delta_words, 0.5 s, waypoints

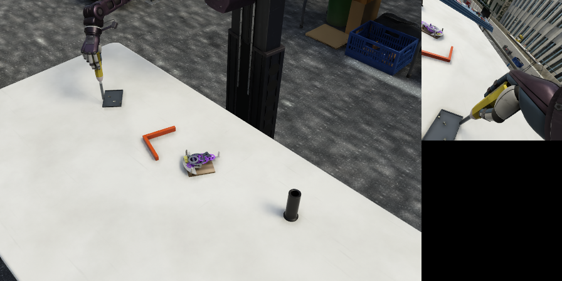R -432 975 1527, 6 99 -13, -13 -12 -98, 21, tips 12 12 104, 19 45 105, 5 47 105, -8 36 47, -18 35 42. Base. Camera 1164, 0 66 75, 100 -1 0

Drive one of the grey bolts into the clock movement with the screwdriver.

R left 21 down 3 tipaway 0 close 15t500512498i499496499m500492496r500500500l500499501 B500500500
